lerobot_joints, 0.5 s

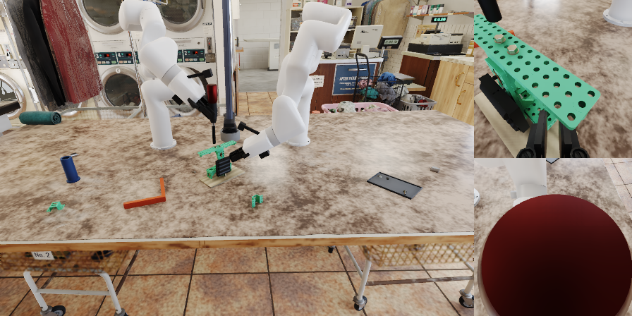R joints 17 -28 10 149 60 47 86, 373 -55 263, 10 70 -71, 99 -14 1, 29. L joints -32 17 56 150 90 43 -157, 337 34 68, -9 -86 -50, -99 11 0, 12. Camera 1271 55 525, -89 -2 -45, 0 100 -3
{"right_j1.pos": 16.8, "right_j2.pos": -28.3, "right_j3.pos": 9.9, "right_j4.pos": 148.9, "right_j5.pos": 60.4, "right_j6.pos": 47.5, "right_j7.pos": 85.8, "right_grip.pos": 33, "left_j1.pos": -31.7, "left_j2.pos": 16.8, "left_j3.pos": 55.6, "left_j4.pos": 150.2, "left_j5.pos": 89.5, "left_j6.pos": 43.3, "left_j7.pos": -157.2, "left_grip.pos": 13}

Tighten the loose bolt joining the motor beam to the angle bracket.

{"right_j1.pos": 17.2, "right_j2.pos": -27.6, "right_j3.pos": 9.9, "right_j4.pos": 149.7, "right_j5.pos": 61.8, "right_j6.pos": 46.3, "right_j7.pos": 84.2, "right_grip.pos": 0, "left_j1.pos": -36.2, "left_j2.pos": 16.2, "left_j3.pos": 51.0, "left_j4.pos": 146.2, "left_j5.pos": 78.7, "left_j6.pos": 50.5, "left_j7.pos": -151.5, "left_grip.pos": 13}
